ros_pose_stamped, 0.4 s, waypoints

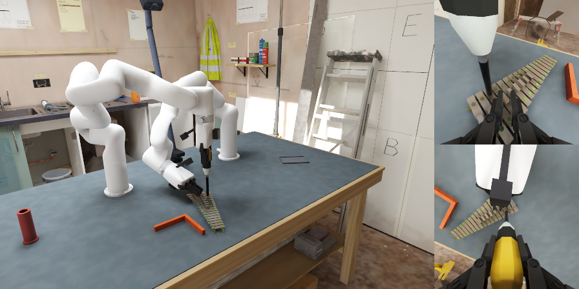R 380 -58 191, 0 0 -100, -59 80 0, 33. L 359 -104 47, 83 36 -43, 44 -90 9, 12. Camera 1304 -710 613, -75 58 -31, 61 79 -2
right_pose: {position: {x: 0.3798, y: -0.0581, z: 0.1908}, orientation: {x: 0.313, y: -0.950, z: -0.001, w: 0.000}}
right_gripper: {position: 0.0325}
left_pose: {position: {x: 0.3590, y: -0.1036, z: 0.0472}, orientation: {x: -0.818, y: -0.213, z: -0.529, w: 0.082}}
left_gripper: {position: 0.0119}

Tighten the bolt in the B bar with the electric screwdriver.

right_pose: {position: {x: 0.3826, y: -0.0587, z: 0.2023}, orientation: {x: 0.307, y: -0.952, z: 0.002, w: 0.003}}
right_gripper: {position: 0.0228}
left_pose: {position: {x: 0.3578, y: -0.1026, z: 0.0433}, orientation: {x: -0.821, y: -0.212, z: -0.523, w: 0.082}}
left_gripper: {position: 0.0120}
